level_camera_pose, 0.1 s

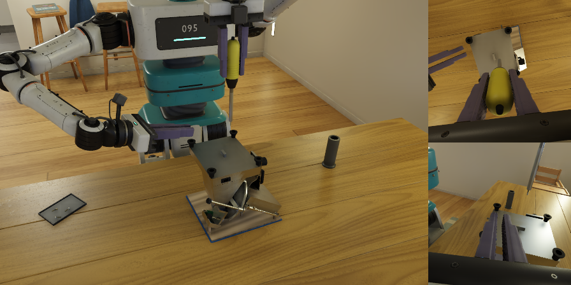R -71 493 844, 83 25 50, 52 0 -85, 10. L 45 323 847, 0 100 0, 95 0 31, 34. Base. Camera 753, 0 53 85, 100 0 0
R482623461583525550552500415010 L511581462500600500595500531034 B500500500

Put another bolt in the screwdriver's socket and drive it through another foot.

R470628458576541550555500416010 L520586455500600500595500531024
